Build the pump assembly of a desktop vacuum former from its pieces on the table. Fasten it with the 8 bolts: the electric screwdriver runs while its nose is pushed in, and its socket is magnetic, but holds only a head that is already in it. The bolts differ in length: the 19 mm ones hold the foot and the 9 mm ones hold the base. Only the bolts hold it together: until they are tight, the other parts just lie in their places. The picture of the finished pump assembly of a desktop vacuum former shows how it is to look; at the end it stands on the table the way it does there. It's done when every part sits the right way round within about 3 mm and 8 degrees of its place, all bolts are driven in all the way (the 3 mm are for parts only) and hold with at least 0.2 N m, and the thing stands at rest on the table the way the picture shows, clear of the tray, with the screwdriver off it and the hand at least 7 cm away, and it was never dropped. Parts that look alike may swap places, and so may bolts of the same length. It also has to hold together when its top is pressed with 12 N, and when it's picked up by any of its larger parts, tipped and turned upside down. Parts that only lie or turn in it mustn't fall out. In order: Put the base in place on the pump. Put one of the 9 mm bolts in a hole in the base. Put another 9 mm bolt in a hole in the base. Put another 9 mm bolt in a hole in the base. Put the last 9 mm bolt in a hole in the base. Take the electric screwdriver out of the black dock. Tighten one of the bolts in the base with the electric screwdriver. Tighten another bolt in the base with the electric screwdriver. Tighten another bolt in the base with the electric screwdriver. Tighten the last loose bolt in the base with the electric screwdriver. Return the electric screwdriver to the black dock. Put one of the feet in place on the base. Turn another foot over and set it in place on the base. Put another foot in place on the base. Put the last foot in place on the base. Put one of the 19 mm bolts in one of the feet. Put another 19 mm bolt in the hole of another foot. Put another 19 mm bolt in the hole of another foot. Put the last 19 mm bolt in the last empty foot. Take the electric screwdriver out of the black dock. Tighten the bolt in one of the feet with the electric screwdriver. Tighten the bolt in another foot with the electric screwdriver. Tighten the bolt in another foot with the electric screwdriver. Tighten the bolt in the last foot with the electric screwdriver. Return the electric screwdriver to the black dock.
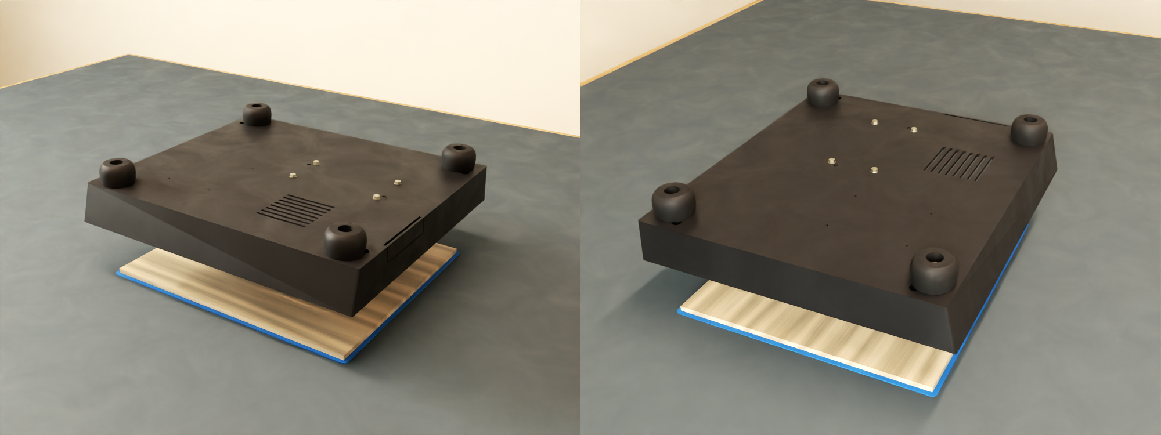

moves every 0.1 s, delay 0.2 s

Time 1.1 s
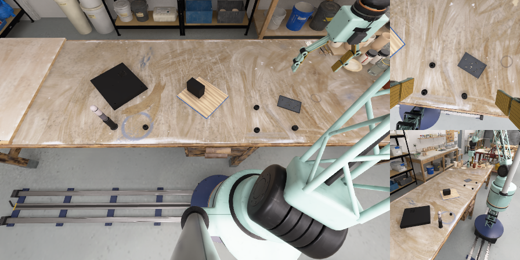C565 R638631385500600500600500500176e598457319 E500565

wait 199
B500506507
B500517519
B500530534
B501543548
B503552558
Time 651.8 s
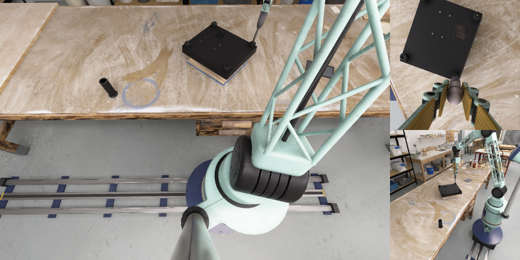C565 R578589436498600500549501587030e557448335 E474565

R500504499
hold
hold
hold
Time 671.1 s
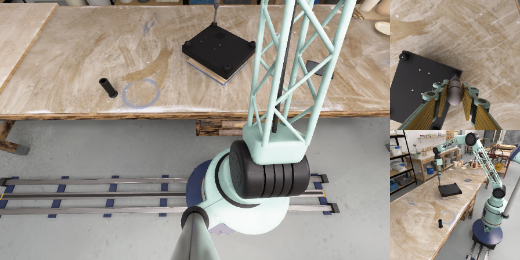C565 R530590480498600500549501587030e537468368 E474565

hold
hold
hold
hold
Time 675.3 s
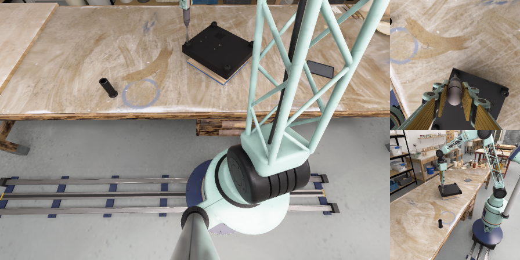C565 R492586437498600500550501587030e523449336 E474565

hold
hold
hold
hold
R501499500
hold
R501499500
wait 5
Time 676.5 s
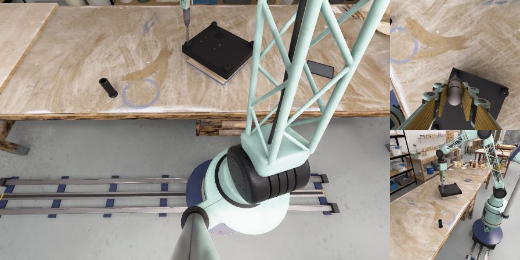C565 R492586437498600500550501587030e523449336 E474565

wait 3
R500500500
R500502500
R500504500
R500504500
R500505500
hold
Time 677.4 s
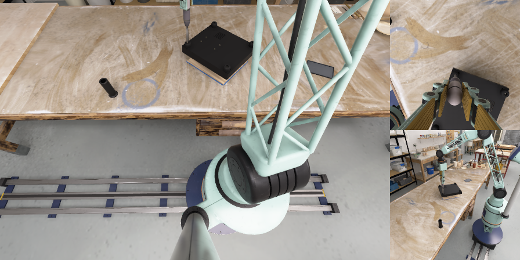C565 R492587437498600500549501587030e523449336 E474565

hold
hold
hold
R500503500
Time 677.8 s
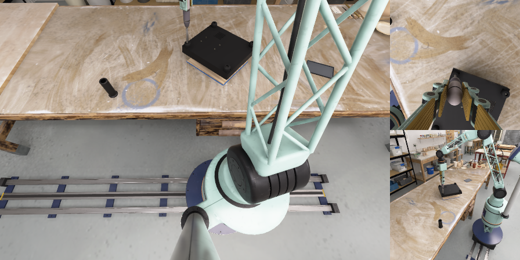C565 R492587437498600500549501587030e523449336 E474565

R500504500
hold
hold
R500504500
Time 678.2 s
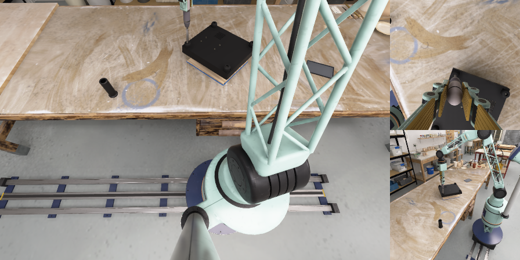C565 R492588437498600500549501587030e522449337 E474565

hold
hold
hold
hold
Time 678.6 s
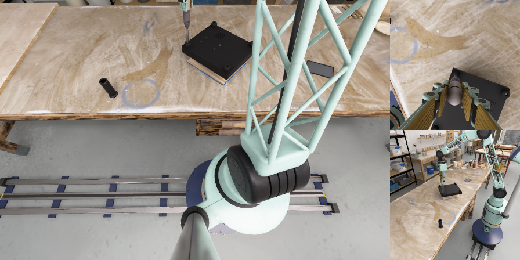C565 R492588437498600500549501587030e522450337 E474565

hold
hold
R500504500
hold
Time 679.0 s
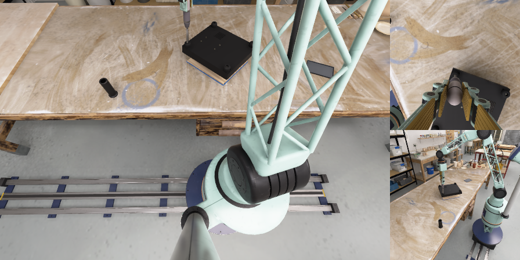C565 R492588437498600500549501587030e522450337 E474565

hold
hold
hold
hold
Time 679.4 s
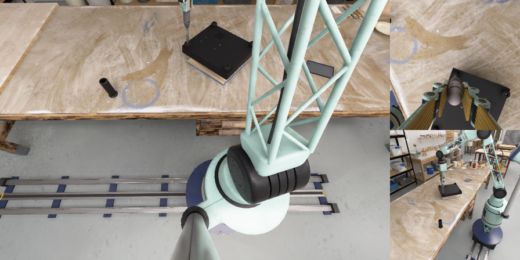C565 R492588437498600500549501587030e522450337 E474565

hold
R501504500
hold
hold
